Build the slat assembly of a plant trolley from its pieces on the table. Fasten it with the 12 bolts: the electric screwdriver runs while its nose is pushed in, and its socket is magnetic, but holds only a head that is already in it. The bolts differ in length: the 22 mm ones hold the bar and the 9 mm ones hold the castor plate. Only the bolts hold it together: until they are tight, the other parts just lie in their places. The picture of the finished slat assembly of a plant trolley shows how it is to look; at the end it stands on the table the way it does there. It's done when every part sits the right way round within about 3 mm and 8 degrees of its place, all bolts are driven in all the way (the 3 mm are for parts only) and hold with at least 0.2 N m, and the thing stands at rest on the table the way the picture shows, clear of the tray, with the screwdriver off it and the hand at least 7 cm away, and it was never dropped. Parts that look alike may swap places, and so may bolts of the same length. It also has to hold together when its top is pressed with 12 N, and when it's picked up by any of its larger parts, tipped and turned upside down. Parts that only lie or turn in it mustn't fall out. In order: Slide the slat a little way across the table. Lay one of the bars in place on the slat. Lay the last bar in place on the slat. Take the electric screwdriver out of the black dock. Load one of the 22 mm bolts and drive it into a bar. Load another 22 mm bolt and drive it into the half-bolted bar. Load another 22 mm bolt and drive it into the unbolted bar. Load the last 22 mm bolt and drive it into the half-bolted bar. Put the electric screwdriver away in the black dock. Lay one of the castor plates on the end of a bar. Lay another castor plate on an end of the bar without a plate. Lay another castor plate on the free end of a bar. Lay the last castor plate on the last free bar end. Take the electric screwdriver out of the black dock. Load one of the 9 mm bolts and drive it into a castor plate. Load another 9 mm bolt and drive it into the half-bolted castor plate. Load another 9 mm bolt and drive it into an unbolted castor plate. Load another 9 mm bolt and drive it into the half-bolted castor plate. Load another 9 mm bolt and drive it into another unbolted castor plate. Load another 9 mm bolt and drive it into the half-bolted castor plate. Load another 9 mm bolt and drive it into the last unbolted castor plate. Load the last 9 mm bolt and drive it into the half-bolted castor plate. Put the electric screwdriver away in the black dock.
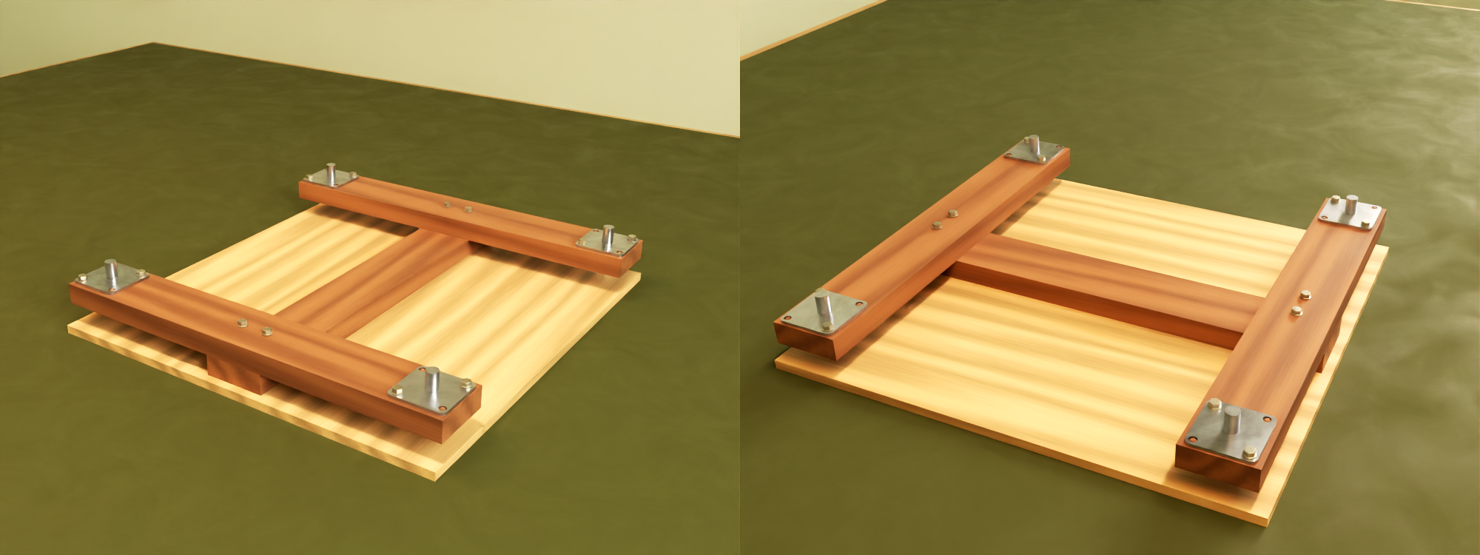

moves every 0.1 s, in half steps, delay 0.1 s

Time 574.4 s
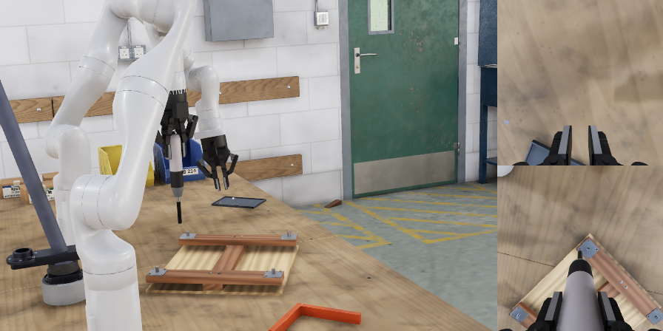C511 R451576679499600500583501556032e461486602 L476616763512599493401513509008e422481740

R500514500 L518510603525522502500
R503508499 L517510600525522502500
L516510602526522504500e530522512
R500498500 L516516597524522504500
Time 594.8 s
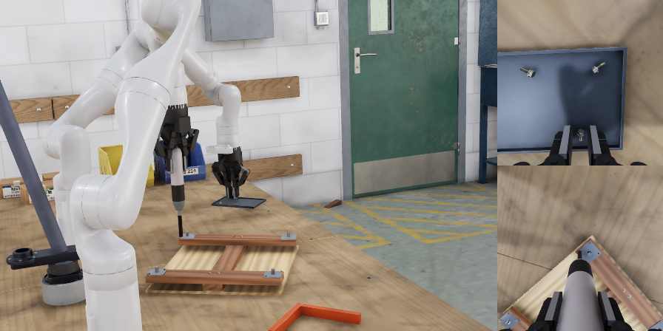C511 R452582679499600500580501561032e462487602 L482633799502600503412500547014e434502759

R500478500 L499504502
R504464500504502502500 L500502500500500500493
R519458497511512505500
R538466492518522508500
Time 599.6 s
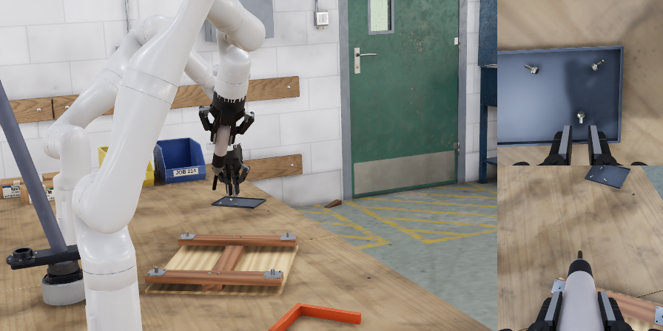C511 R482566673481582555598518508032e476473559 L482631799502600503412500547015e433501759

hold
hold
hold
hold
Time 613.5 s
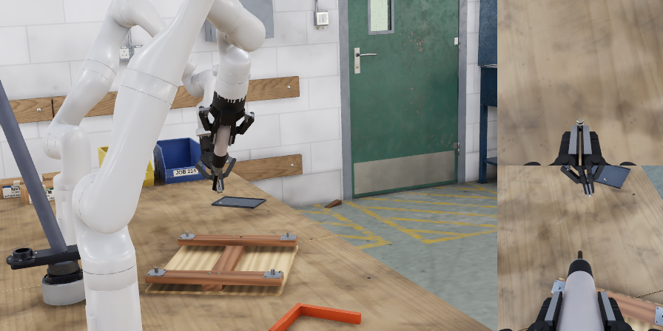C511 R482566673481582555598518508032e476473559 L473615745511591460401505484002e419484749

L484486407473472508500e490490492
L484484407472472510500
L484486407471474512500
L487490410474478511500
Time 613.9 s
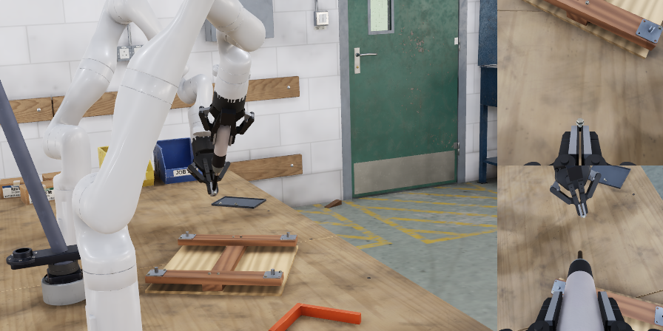C511 R482566673481582555598518508032e476473559 L470611725514583445407492465002e417482747

L493500413479482509500
L499510428484488507500
L503518450492494503500
L504516474
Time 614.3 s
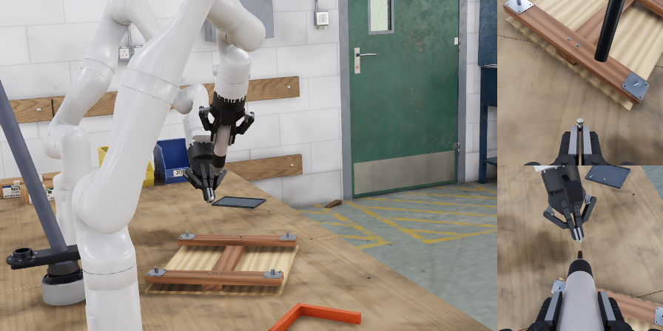C511 R482566673481582555598518508032e476473559 L469613710515577438411483457002e419484748

L503508488
hold
hold
hold
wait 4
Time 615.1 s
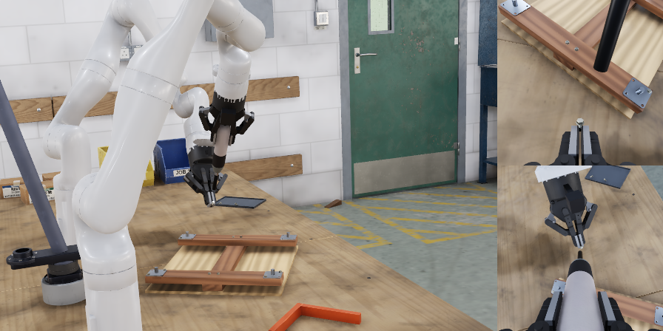C511 R482566673481582555598518508032e476473559 L469614709515577438411483457002e420484748

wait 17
R498506504
R495518513
R493528517
R493526517
R496522516
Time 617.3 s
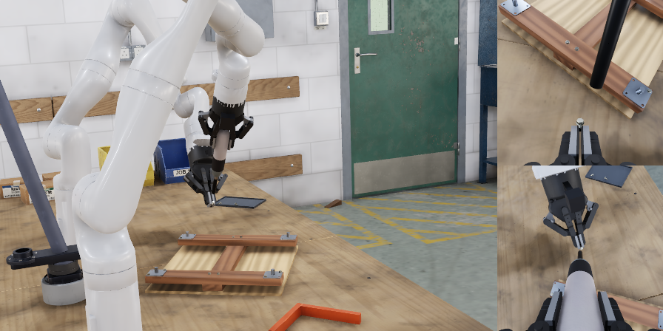C511 R481570676481582554598518508032e478474563 L469614709515577438411483457002e420484748

R496518516
R498514510
R500508506
R498504504
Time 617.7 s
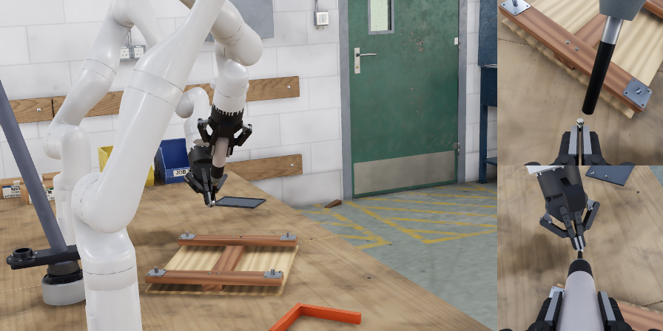C511 R480574678481582555598518507032e480476566 L469614709515577438411483457002e420484748

R497500501
L500498500
L500500500
hold
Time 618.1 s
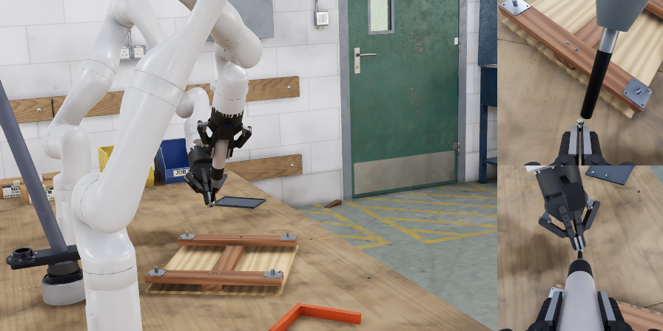C511 R480575679481582555598518508032e480476566 L469614709515577438411483457002e420484748

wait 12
L501498498
L500496496
L500496496
L500494496
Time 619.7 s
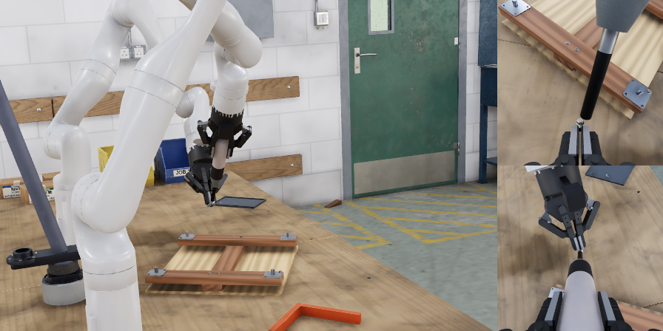C511 R480575679481582555598518508032e480476566 L469613708515577438411483457002e419484748

L501494498
L499496497
L497498497
R500498500 L497496497501500498500
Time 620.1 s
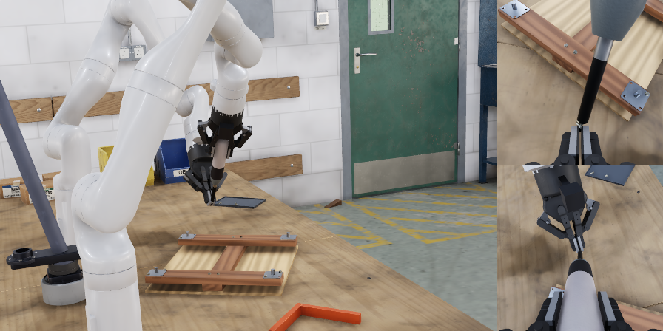C511 R480575679481582555598518508032e480476566 L469613708515577438411483457002e419483747

R500498500500506504500 L498496499500504494500
R500498500497518512500 L499498497503508488500
R500500500494530519500 L499500497503510486500
R499498502493538523500 L501498498505510487500
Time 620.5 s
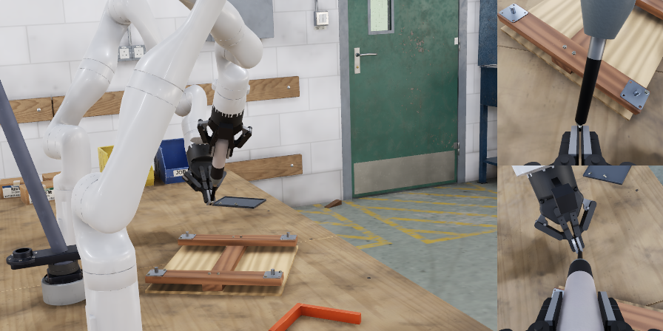C511 R480574678480581555597525499032e479476566 L469612707518577439409489460002e416482747

R499498502493538523500 L502498501503510486500
R501500503492532520500 L503498499503510488500
R501502503495528517500 L503498499501506492500e500500500
R500500500496524516500 L503498499
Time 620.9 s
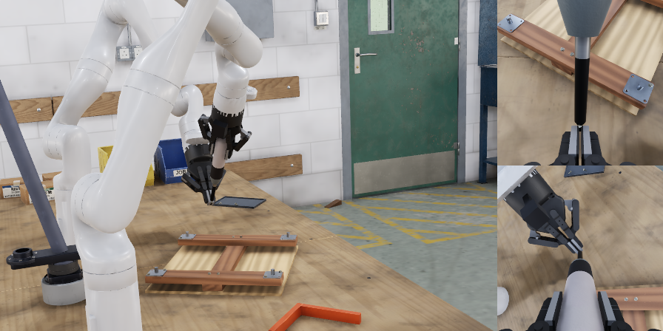C511 R480574679481581555589538475032e476475567 L469612708520577440406498466002e415482748

R498500499497524514500 L501498498501502498500
R497498501495522513500
R500498500 L501498498500500500500
R500498500502494496500
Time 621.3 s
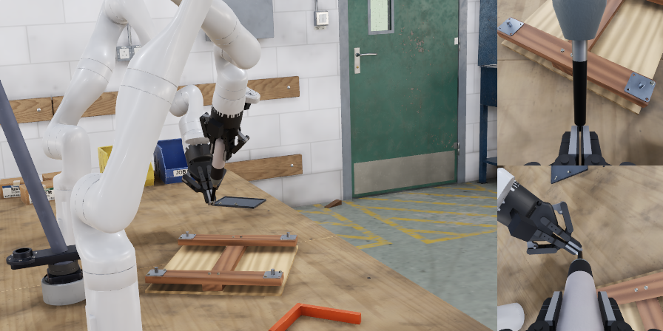C511 R480575678482581555578546458032e474474568 L469612707521577440405500468002e415482748

R500500500506488492500
R500500500502492494500
hold
R500500500
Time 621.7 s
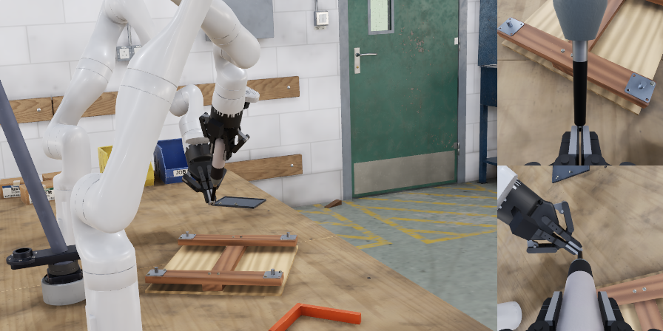C511 R480575678482581555582544462032e474474568 L470612707521577440405500467002e415482748

hold
hold
hold
hold
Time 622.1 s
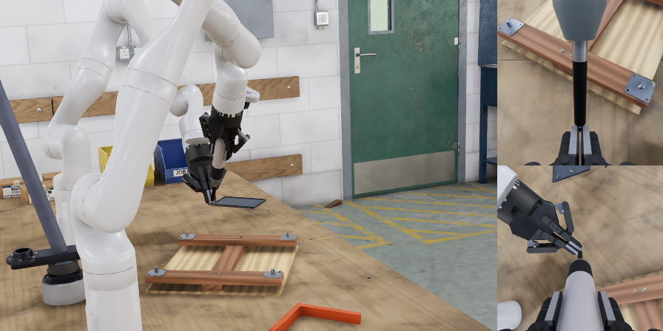C511 R480575678482581555582544463032e474474568 L470612707521577440405500467002e415482748

hold
hold
hold
hold
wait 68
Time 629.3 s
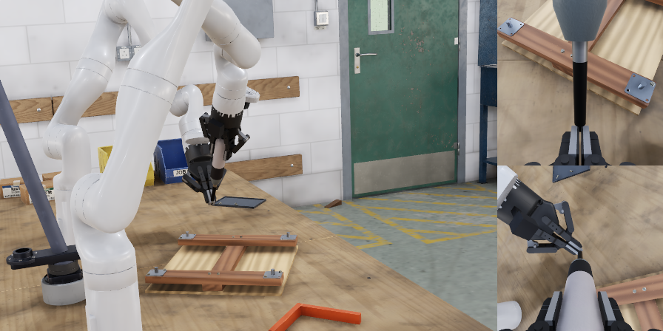C511 R480575678482581555582544463032e474474568 L470612707521577440405500467002e415482748

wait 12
L500500500500500500514
L500500500500500500506
hold
hold
hold
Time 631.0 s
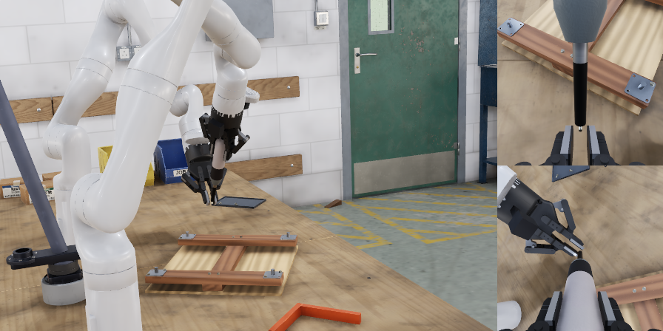C511 R480575678482581555582544462032e474474568 L470612707521577440405500467012e415482747

R503494499
R502488494 L499500502
R504482491 L497498507
R502480490500498500500 L495494513
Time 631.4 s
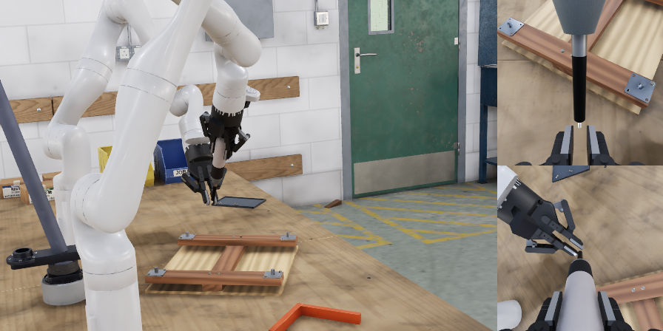C511 R480573677482581555582544463032e473473566 L469612708521577440405500467012e415482748

R498486495498492495500 L493492521
R490492503495484487500 L492492525499498502500
R480496507491476481500 L496496524499490508500
R477496508490470477500 L504500521498480516500
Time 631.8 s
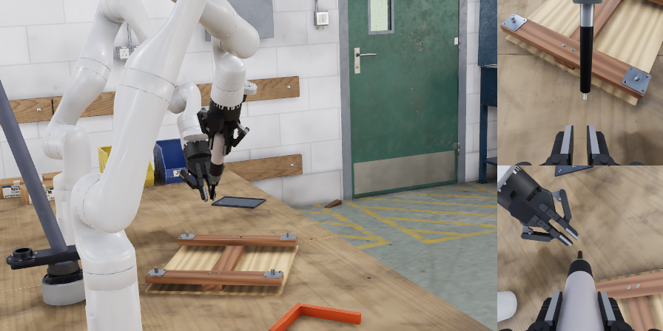C511 R479571677482585550587537468032e472473567 L468610712521577440406499466012e413481748

R475496509488466476500 L509504525496470524500
R475496509486466477500 L509506532497462529500
R473498508485464479500 L512506535496458531500
R475498509487464479500 L512504535496458531496
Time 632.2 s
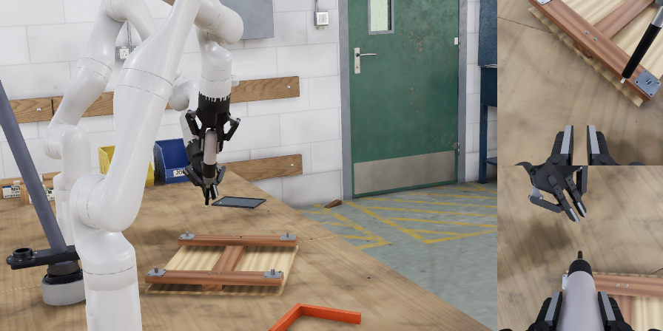C511 R473571679487592537598518489032e468474575 L470611718521580443419481444012e415481746

R474498511486462481500 L512506535496456531500
R474496511485462483500 L510506534497456529500
R473496508483462484500 L509506536499456530500
R473496508485462485500 L509506536499456530500
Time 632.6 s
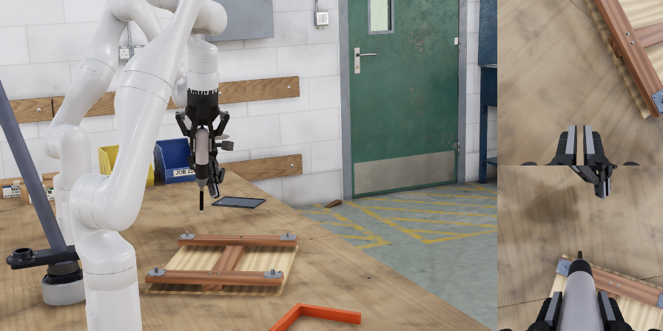C511 R467570681492598521598504519032e466479588 L472613727520583448452462421006e421481742

R472498510484460487500 L512506535498456527500
R475498509483460489500 L510506534496454526500
R475502509482462491500 L509506536498454527500
R477510508484468491500 L509504536498454527500
